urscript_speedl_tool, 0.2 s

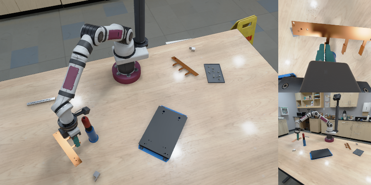R -282 853 353, -3 99 -12, -67 7 74, 2. Camera 972, -2 81 59, 100 2 0

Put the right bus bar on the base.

speedl(in_tool([-0.153, -0.173, -0.009, 0.00, -0.06, -0.90]), a=5)
rq_move(255)
